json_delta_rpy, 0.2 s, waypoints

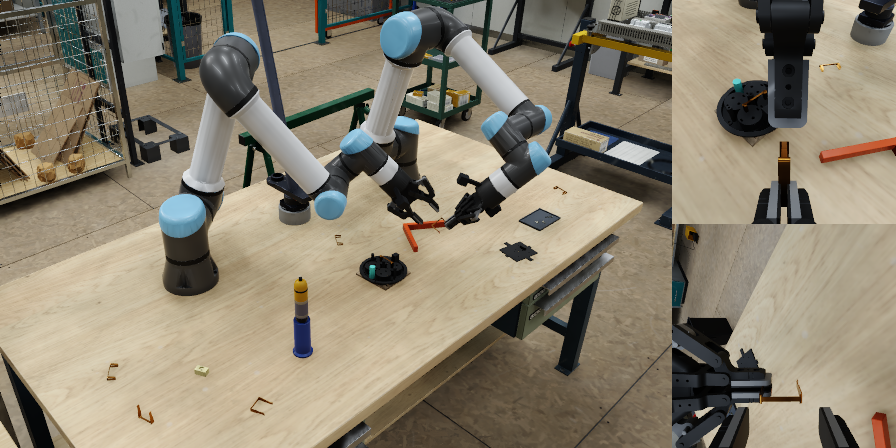R 436 98 169, 50 49 -72, -51 -50 -70, 49. L 494 153 142, -50 -50 -70, -71 71 0, 4. Camera 1393 -1133 1067, -62 59 -52, 68 73 0

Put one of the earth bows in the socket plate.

{"right": {"position": {"x": 6.5, "y": 6.2, "z": -8.0}, "rotation": {"roll": 0.4, "pitch": 0.1, "yaw": 0.1}}, "left": {"position": {"x": -0.1, "y": 0.1, "z": -0.4}, "grip": 0.00}}
